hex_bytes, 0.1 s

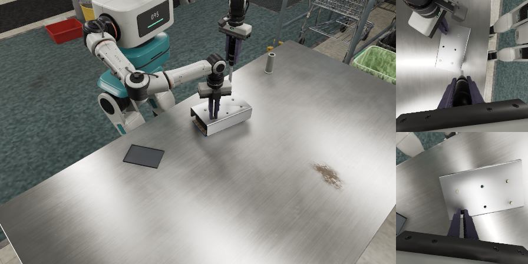R 77 897 1009, 1 100 0, 98 -1 19, 9. L 158 737 1204, 0 100 0, -80 0 60, 30. Base. Camera 1745, 1 70 71, 100 -1 0

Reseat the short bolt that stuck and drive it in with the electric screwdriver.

800800800800800800D5D800800800800800800E3B800800800
